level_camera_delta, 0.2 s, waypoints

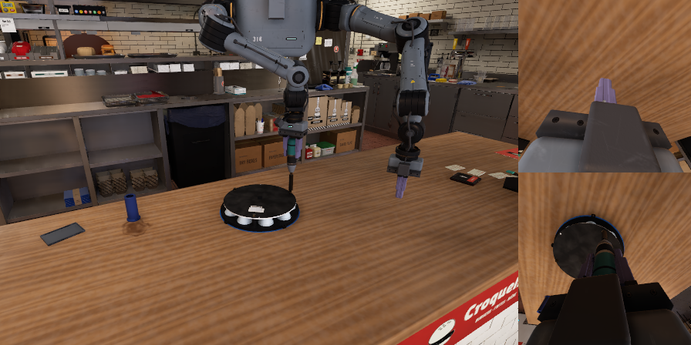R 122 378 1100, 0 100 0, 87 0 -50, 36. L 454 449 908, 0 100 0, -88 0 48, 0. Base. Camera 597, 0 38 92, 100 0 0

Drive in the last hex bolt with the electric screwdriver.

R499501498500500500465 L500500500 B500500500
